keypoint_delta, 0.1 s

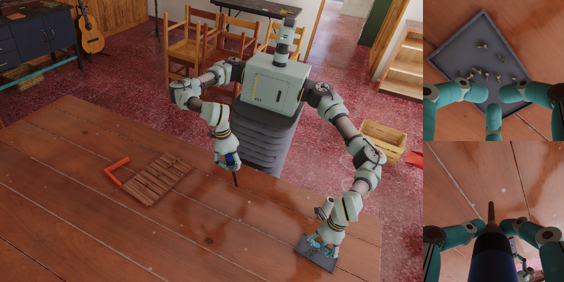R 142 774 790, 32 95 -6, 94 -31 16, 21, tips 0 -19 146, 15 8 146, -19 8 146. L 493 956 560, 0 100 0, 66 0 75, 15, tips 0 15 133, 14 -8 133, -14 -8 133. Base. Camera 997, 5 64 77, 100 -8 0

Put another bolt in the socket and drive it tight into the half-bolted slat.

R500499500513495503486504498t498521488i480489487m528482479 L508507501493499499507499500t500500500i501499501m500500500 B500500500
